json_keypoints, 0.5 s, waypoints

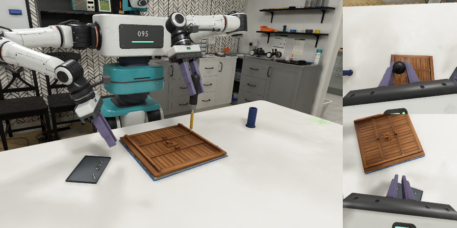R 399 -231 87, 12 40 -91, 91 -41 -6, 14. L 451 73 243, 47 9 -88, 20 -98 0, 34. Base. Camera 1107 -431 457, -80 49 -35, 51 86 3
{"right": {"points": [385.3, -278.4, 196.1, 383.7, -223.8, 87.9, 414.5, -237.5, 85.8]}, "left": {"points": [394.7, 61.8, 348.1, 456.6, 46.6, 242.9, 445.7, 99.5, 242.8]}, "base": [0.0, 0.0, 0.000]}

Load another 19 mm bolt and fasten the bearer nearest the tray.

{"right": {"points": [390.8, -297.4, 165.9, 375.9, -288.7, 46.0, 405.6, -304.7, 45.9]}, "left": {"points": [401.9, 109.0, 308.1, 459.5, 124.4, 203.4, 451.0, 143.0, 203.4]}}
